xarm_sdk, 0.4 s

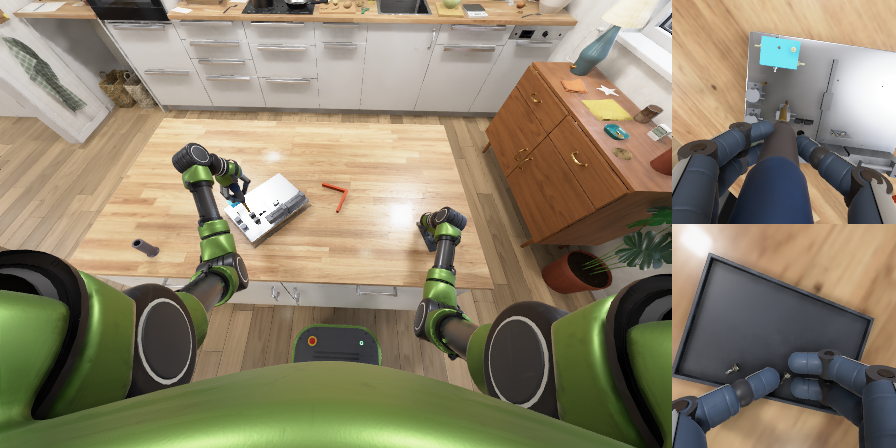R 553 -385 6, 0 -29 -96, -77 -61 19, 7, tips 0 -12 129, 12 12 131, -12 12 131. L 612 391 189, -1 3 -100, 75 -66 -3, 18, tips 0 17 144, 12 -17 146, -12 -20 146. Base. Camera 101 3 876, 50 2 -87, 4 -100 0
right.set_servo_cartesian([552.7, -385.5, 6.0, 169.0, -12.8, -49.4])
right.set_gripper_position(49)
right.move_thumb(0.0, -12.3, 128.7)
right.move_index(11.5, 12.1, 130.6)
right.move_middle(-11.5, 12.2, 131.0)
left.set_servo_cartesian([612.3, 391.2, 188.8, -178.5, -0.9, 48.8])
left.set_gripper_position(122)
left.move_thumb(0.0, 16.5, 144.3)
left.move_index(11.5, -17.5, 145.8)
left.move_middle(-11.5, -20.0, 146.4)
base.move(0.0, 0.0, 0.0)

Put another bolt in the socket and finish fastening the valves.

right.set_servo_cartesian([551.6, -385.2, 4.2, 168.9, -12.8, -49.9])
right.set_gripper_position(0)
right.move_thumb(0.0, -8.3, 129.7)
right.move_index(11.5, 7.1, 130.6)
right.move_middle(-11.5, 7.2, 131.0)
left.set_servo_cartesian([612.4, 390.3, 174.3, -178.5, -0.9, 48.8])
left.set_gripper_position(25)
left.move_thumb(0.0, -11.5, 130.3)
left.move_index(11.5, 4.7, 136.4)
left.move_middle(-11.5, 6.8, 135.4)
base.move(0.1, 0.0, 0.0)
